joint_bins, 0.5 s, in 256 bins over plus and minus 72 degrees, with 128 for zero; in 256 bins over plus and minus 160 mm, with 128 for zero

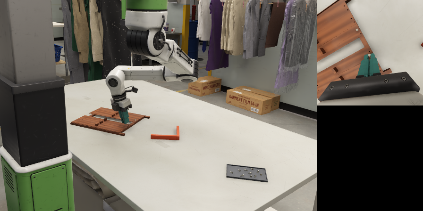R joints -12 64 -107 113 -133 95 123, 471 340 45, 26 3 -97, 12 -99 1, 6. Torso joints 447. Base. Camera -409 -952 644, 61 72 -32, 77 -64 3

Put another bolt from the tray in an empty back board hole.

129 128 127 126 127 126 127 0 128 128 128 128
